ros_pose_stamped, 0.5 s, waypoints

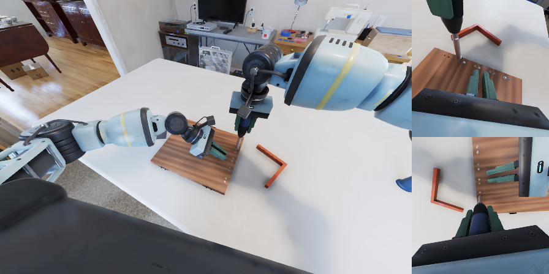R 553 -25 913, 0 0 -100, 0 100 0, 32. L 493 26 816, 0 -79 -62, -100 0 0, 10. Base. Head 14 50. Camera 206 19 1254, 62 16 -77, 24 -97 0
right_pose: {position: {x: 0.5533, y: -0.0248, z: 0.9132}, orientation: {x: -0.001, y: 1.000, z: 0.002, w: 0.002}}
right_gripper: {position: 0.0318}
left_pose: {position: {x: 0.4926, y: 0.0257, z: 0.8161}, orientation: {x: 0.634, y: -0.637, z: 0.311, w: 0.309}}
left_gripper: {position: 0.0098}
base: {forward: 0.0000, left: 0.0000, turn_left: 0.000}
head: {pan: 0.247, tilt: 0.874}

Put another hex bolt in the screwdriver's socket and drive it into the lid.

right_pose: {position: {x: 0.5518, y: -0.0244, z: 0.9120}, orientation: {x: -0.001, y: 1.000, z: 0.001, w: 0.002}}
right_gripper: {position: 0.0000}
left_pose: {position: {x: 0.4925, y: 0.0258, z: 0.8160}, orientation: {x: 0.634, y: -0.637, z: 0.311, w: 0.309}}
left_gripper: {position: 0.0099}
base: {forward: 0.0000, left: -0.0001, turn_left: 0.000}
head: {pan: 0.249, tilt: 0.874}
